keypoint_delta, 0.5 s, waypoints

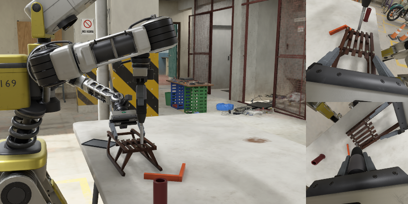R -42 185 1158, 1 100 0, 2 0 100, 37. L -94 340 1277, 30 52 -80, -93 0 -36, 103. Base. Camera 447, 0 16 99, 100 0 0

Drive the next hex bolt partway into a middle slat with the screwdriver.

R500502501501501510500501490 L500504500498501502498501502
